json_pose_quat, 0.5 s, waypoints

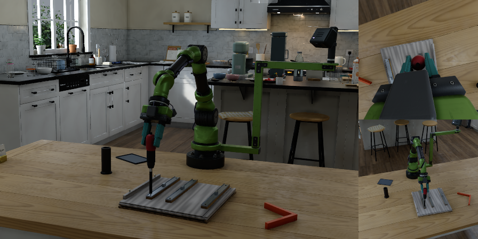R 542 -46 973, 44 -4 -90, -9 -100 0, 34. Camera 1947 514 1327, -93 -31 -18, -31 95 2
{"arm": {"position": [0.542, -0.046, 0.973], "rotation": [0.009, 0.974, -0.044, 0.224], "gripper": 0.034}}

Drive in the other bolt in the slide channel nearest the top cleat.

{"arm": {"position": [0.542, -0.046, 0.969], "rotation": [0.007, 0.974, -0.044, 0.222], "gripper": 0.000}}
